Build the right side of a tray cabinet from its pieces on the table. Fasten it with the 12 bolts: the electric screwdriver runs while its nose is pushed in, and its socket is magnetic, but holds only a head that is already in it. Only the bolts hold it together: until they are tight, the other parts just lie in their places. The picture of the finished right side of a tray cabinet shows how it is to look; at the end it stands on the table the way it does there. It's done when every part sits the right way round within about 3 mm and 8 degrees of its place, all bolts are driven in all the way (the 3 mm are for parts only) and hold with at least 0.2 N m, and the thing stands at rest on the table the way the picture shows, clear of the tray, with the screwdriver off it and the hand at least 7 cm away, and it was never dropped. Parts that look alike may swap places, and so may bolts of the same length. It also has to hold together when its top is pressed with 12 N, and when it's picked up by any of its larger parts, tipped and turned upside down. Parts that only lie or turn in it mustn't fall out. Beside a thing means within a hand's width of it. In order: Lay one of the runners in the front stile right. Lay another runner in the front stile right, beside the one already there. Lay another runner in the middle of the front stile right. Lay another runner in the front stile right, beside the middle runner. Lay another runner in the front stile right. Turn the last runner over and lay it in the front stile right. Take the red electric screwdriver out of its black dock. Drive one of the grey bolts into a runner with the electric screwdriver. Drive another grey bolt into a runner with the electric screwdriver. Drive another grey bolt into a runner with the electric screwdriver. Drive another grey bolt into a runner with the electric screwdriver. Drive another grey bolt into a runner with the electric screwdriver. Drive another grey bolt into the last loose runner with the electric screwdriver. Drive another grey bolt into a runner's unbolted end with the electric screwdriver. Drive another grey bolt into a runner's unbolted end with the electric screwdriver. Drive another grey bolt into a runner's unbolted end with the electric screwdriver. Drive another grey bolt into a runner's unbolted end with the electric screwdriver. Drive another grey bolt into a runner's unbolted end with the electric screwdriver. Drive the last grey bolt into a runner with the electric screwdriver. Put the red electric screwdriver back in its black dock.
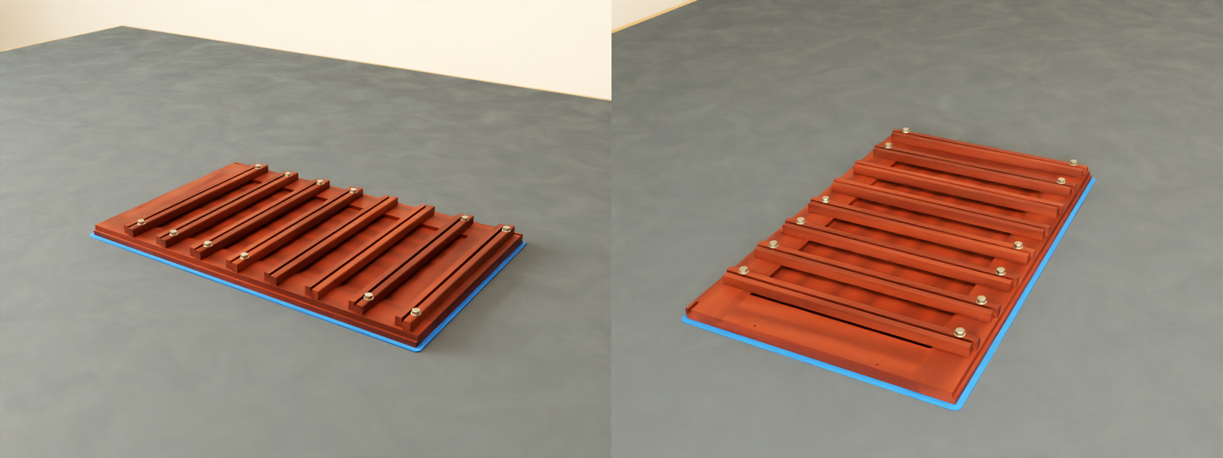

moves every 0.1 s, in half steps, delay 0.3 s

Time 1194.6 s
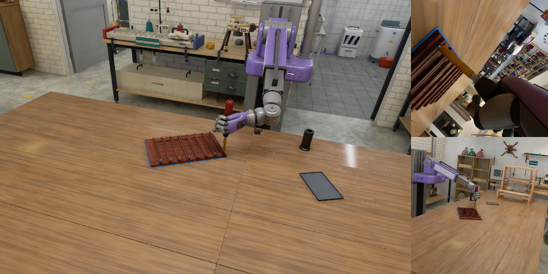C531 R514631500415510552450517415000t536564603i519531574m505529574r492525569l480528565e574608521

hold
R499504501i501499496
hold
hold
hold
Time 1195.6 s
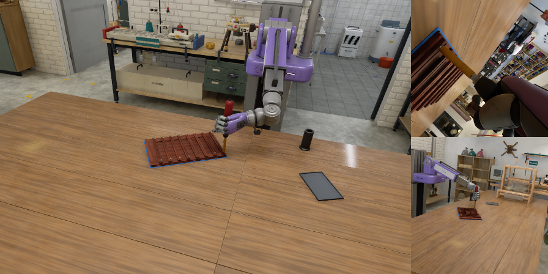C531 R514631500415510552450517415000t536564603i519531574m505529574r491526568l480528565e574609521

hold
hold
hold
Rr501500498
hold
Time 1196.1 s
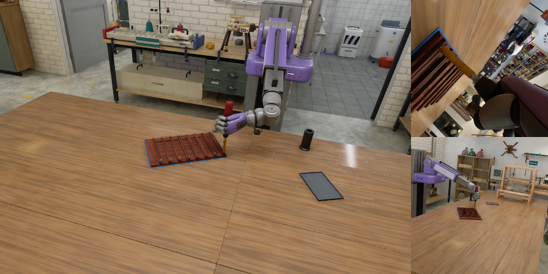C531 R514631500415510552450517415000t536564603i519532573m505529574r491526568l480528565e574609521

R499504501
hold
Rr500499498
Ri500499496
hold
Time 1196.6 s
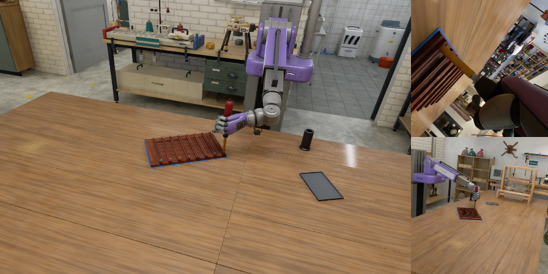C531 R514632500415510552450517415000t536564603i519532573m505529574r492526568l480528565e574609521

R499504501
hold
hold
Ri501499496
hold
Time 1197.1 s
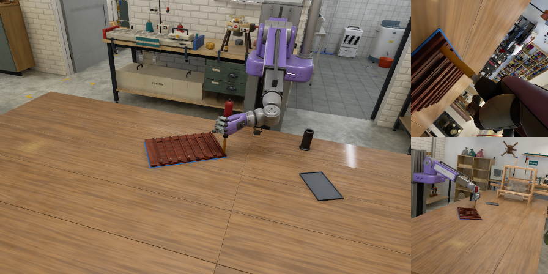C531 R514632500415510552450517415000t535564603i519532573m505529574r492526568l480528565e574609521

R499504501
hold
hold
hold
Rr499500499
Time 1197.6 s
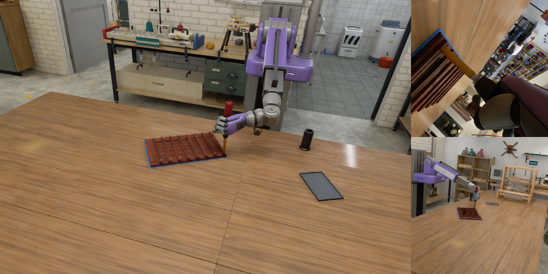C531 R514632500415510552450517415000t535564603i519532573m505529574r492526568l480528565e574609521

R500504500l502502487
Ri502499497
R499504501r500500498
hold
Rl502501486
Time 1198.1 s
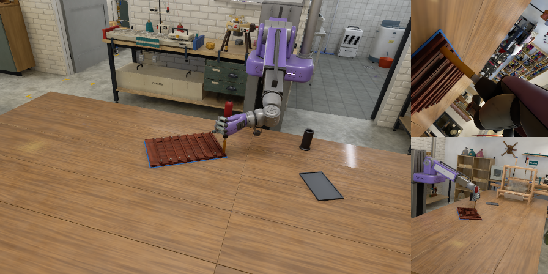C531 R514632500415510551451517415000t535564603i519532573m505529574r491526569l479529566e574610521

R499504501
Rr501500498
Rl502501485
Ri501499496
Rr500500497
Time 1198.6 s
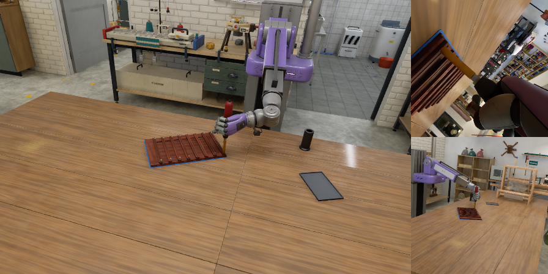C531 R514632500415511552450517415000t536564602i519531574m505529574r491526569l479528566e574610521

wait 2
Rl503501485
hold
Ri500499496
hold
R500498500
R500494500503500500500
R496496496504500496500
R490498493504500490500
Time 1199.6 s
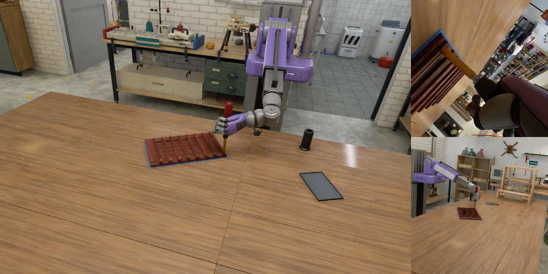C531 R514632500415511552450517415000t536564603i519531573m505529574r492526568l480528565e574610521

R485502493506500486500
R483504494507500485500
R482506495507500482500i501499496
R482506495506500480500
R483508497506500480500
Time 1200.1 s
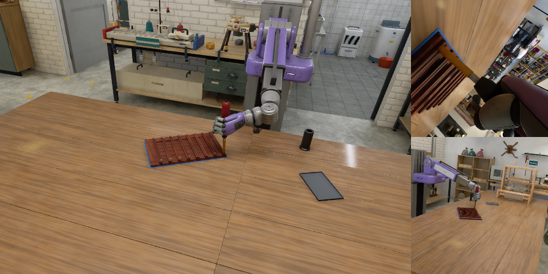C531 R512632499416515552452524416000t535564603i519531573m505529574r492526568l480528565e572607519

R484508498506500483500
R486508497506500483500r500500498
R486508494507500482500
R486510494507500482500
R486508494506498483500
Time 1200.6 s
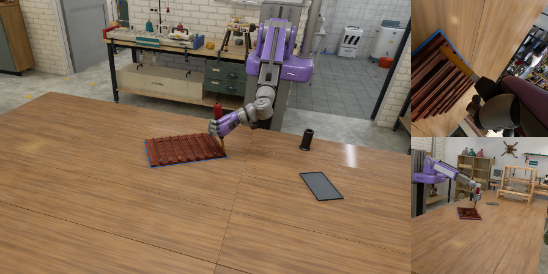C531 R508635498420525554457537418000t536564603i519531574m505529574r492526568l480528565e564601517

R489506497505498485500
R493502498503500489500l502501484
R497496497i502499496
R500488497
R500484497
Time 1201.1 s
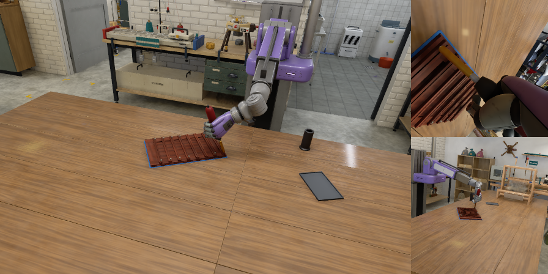C531 R505637496423533555463546420000t536564603i519531574m505529574r492526568l480528565e558598514

R500484497
Ri501499496
hold
R499496501
hold
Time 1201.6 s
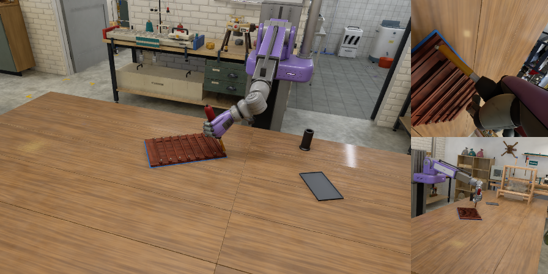C531 R505635495423533555463547420000t536564602i519531574m505529574r492526568l480528565e558596513

Rl502501484
hold
hold
Ri500499496
hold
hold
hold
Rl503501484
hold
hold
Ri501499496
hold
hold
Rl502501485
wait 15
Rr499500499l502501486
R500490503
R501482501
R511470497499498501500
R528462495
R555458491497498503500r500501498
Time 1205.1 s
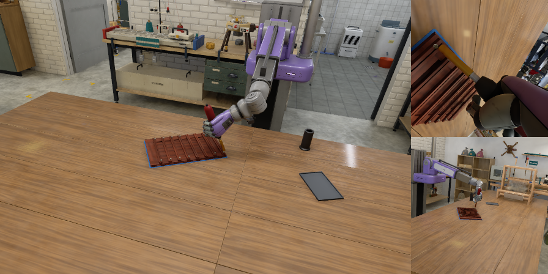C531 R504634495423533555463547420000t536564602i519531573m505529574r491526569l480528565e558595513

R581458486496498507500
R595460483494498508500i502500496
R599462485496498507500
R599464488496498507500
R601468489497498508500
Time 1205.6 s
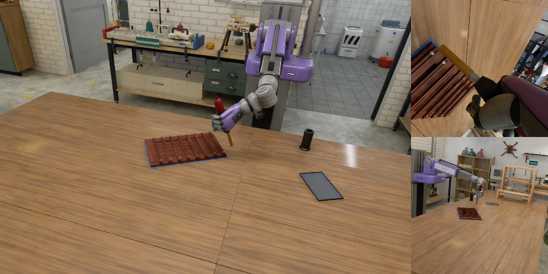C531 R514626493422532553463544418000t536564602i519531573m505529574r491526568l480528565e568589512

R603470495497498508500r501500498
R606470500496498507500i501499496
R607470508496498507500
R603472512496500507500
R603476517497500508500r500499498
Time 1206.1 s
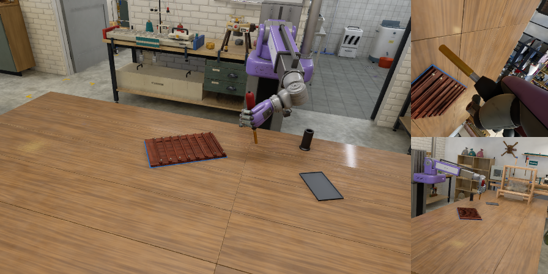C531 R542617489418527550462538416000t536564602i520532573m505529574r492527568l480528565e595585512

R601478522497500508500i500499496
R601482524496500507500r499499498
R601482527494500508500
R600486534494500508500
R601488544497498508500
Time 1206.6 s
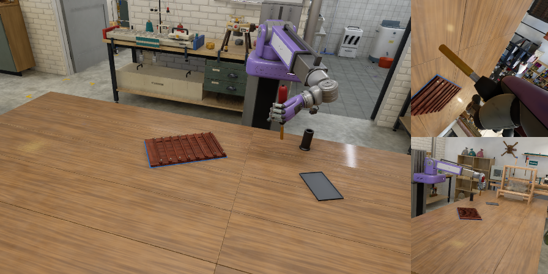C531 R565612492415523548461533414000t536564602i519532573m505529574r492526568l480528565e613583516

R601492553497498508500
R601494558497500508500i501498497
R597494560496502510500r500500498
R591494562496502510500
R585496562496500507500l502502487
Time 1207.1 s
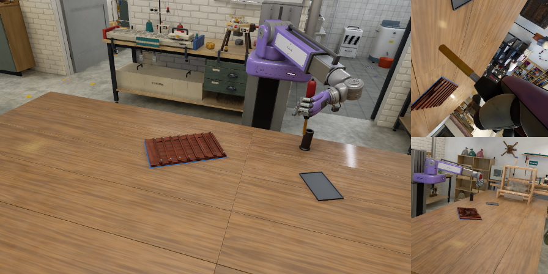C531 R591608501412518545460526412000t536564602i519532573m505529574r492526568l480528565e636584525

R580500559496500507500
R564500549497500506500r500501499
R547502538499502504500
R526500522
Ri501499496
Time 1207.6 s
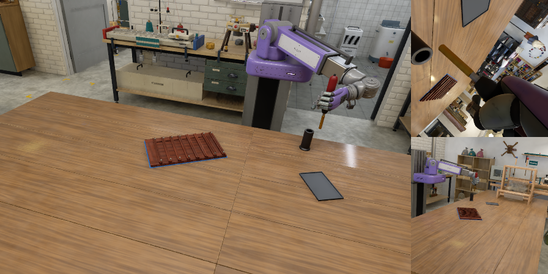C531 R614608515411512543460520411000t536564603i519531574m505529574r492526568l480528566e655587539

hold
hold
hold
Rr500500498
hold
